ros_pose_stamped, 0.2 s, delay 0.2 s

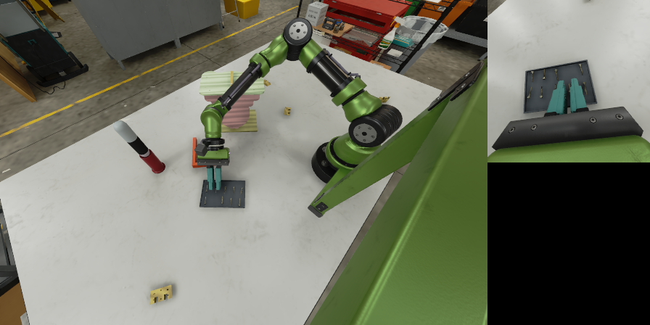R 245 370 790, -49 51 -70, 72 70 0, 12. Camera 28 452 1291, 36 -36 -86, -71 -71 0
pose: {position: {x: 0.2454, y: 0.3695, z: 0.7904}, orientation: {x: -0.360, y: -0.850, z: -0.149, w: 0.354}}
gripper: {position: 0.0124}

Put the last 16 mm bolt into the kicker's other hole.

pose: {position: {x: 0.2450, y: 0.3698, z: 0.7867}, orientation: {x: -0.364, y: -0.849, z: -0.151, w: 0.353}}
